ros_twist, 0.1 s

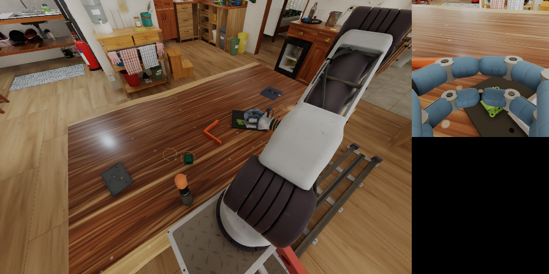R 641 -373 858, 95 24 -20, 24 -97 1, 0, tips 18 -7 130, 18 6 130, -18 9 131, -18 -9 131. Base. Head -34 50. Camera 275 147 1378, 53 -36 -77, -56 -83 0

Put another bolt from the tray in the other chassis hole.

twist: {linear: {x: -0.014, y: -0.174, z: -0.035}, angular: {x: 0.18, y: -0.06, z: -0.36}}
gripper: {position: 0.000}
thumb: {thumb_x: 0.000, thumb_y: 0.000, thumb_z: 0.000}
index: {index_x: 0.000, index_y: 0.000, index_z: 0.000}
middle: {middle_x: 0.000, middle_y: 0.000, middle_z: 0.000}
ring: {ring_x: 0.000, ring_y: 0.000, ring_z: 0.000}
cmd_vel: {linear: {x: 0.000, y: 0.000}, angular: {z: 0.00}}
head: {pan: 0.00, tilt: 0.00}
